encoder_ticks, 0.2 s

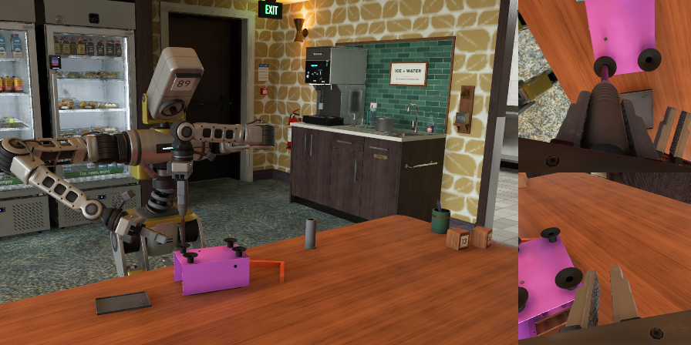R joints 107 72 -137 120 -130 -10 15, 448 -167 955, 55 76 -35, 84 -52 18, 14. L joints 100 4 -84 95 -79 95 150, 353 -66 1038, -1 -1 -100, 85 -52 0, 32. Torso joints 404. Base. Camera 1692 -629 1411, -83 52 -20, 53 85 2
3262,2863,489,3411,564,1934,2223,14,3189,2093,1093,3124,1151,3131,3757,32,404,0,0,2048

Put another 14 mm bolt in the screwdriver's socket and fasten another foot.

3261,2863,489,3410,564,1934,2223,14,3190,2093,1094,3124,1152,3132,3757,22,404,0,0,2048
